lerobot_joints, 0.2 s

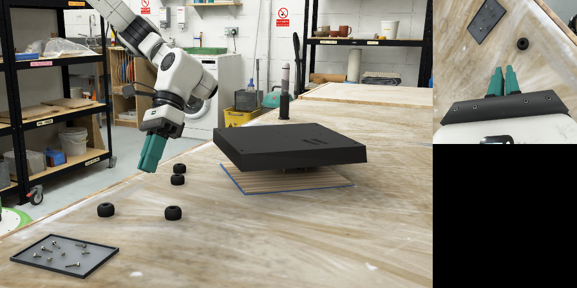R joints -63 47 104 86 -79 -61 -82, 732 -113 99, -1 -57 -82, -87 42 -27, 10. Torso joints 568. Base. Camera 1252 -825 375, -44 86 -26, 89 45 0
{"j1.pos": -62.6, "j2.pos": 46.8, "j3.pos": 104.0, "j4.pos": 86.2, "j5.pos": -79.4, "j6.pos": -61.3, "j7.pos": -81.9, "grip.pos": 11, "t1.pos": 567.6, "forward.pos": 0.0, "left.pos": 0.0, "turn_left.pos": 0.0}

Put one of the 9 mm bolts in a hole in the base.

{"j1.pos": -46.4, "j2.pos": 50.3, "j3.pos": 100.2, "j4.pos": 84.5, "j5.pos": -72.5, "j6.pos": -64.8, "j7.pos": -98.4, "grip.pos": 11, "t1.pos": 567.6, "forward.pos": 0.0, "left.pos": 0.0, "turn_left.pos": 0.0}
